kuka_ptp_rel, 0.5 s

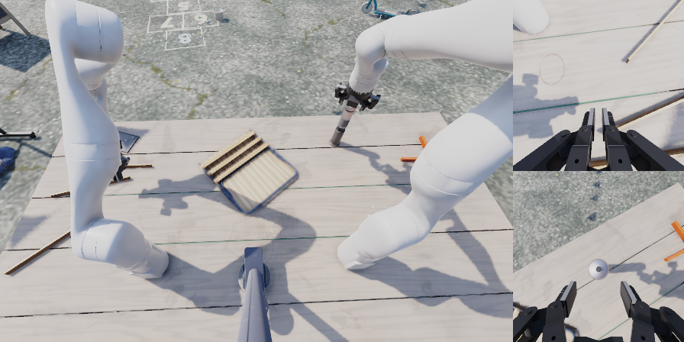R joints 16 10 13 112 18 39 133, 512 -362 253, 36 -21 -91, -51 -86 0, 63. L joints 10 43 44 105 -14 64 -133, 349 486 100, -45 5 -89, 14 99 -1, 10. Camera -92 -3 811, 52 -2 -85, -4 -100 0

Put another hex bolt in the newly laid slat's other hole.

L: PTP_REL {A1 -2.72, A2 -5.83, A3 -6.59, A4 3.84, A5 7.42, A6 -15.43, A7 22.83}
